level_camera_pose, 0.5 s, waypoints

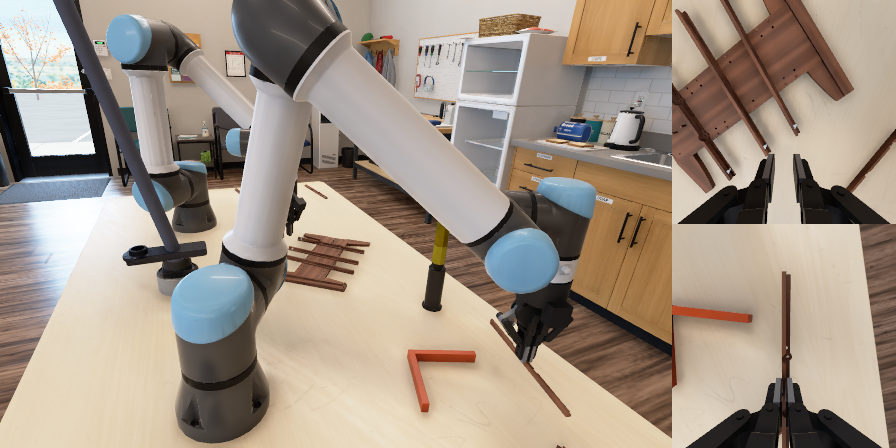R 345 433 527, 1 100 0, 99 -1 12, 3. L -137 425 1019, 1 100 1, -79 1 -62, 20. Camera 521, 1 37 93, 100 -3 0
R586608382501600500599499512003 L466606505501600501421501438020

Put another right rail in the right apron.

R550608404500600500588500453000 L431605490500600500401500486020
